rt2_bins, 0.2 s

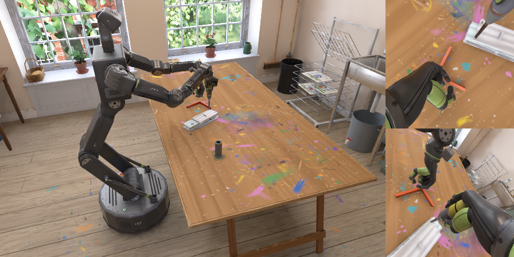R 609 32 192, 0 4 -100, 64 77 3, 26, tips 16 28 123, 25 68 125, 6 69 125, -10 43 56, -22 42 51. L 548 198 83, -67 -14 -73, -74 23 63, 3, tips 18 -34 106, 18 -60 108, 7 -44 74, -10 -40 66, -21 -39 60. Base. Camera 92 -1551 980, 20 81 -55, 96 -26 -3

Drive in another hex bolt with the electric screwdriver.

0 128 128 127 128 128 128 226 128 128 128 128 128 128 128 128 128 128 128 128 128 128 128 128 128 128 128 128 128 247 128 128 128 128 128 128 128 128 128 128 128 128 128 128 128 128 128 128
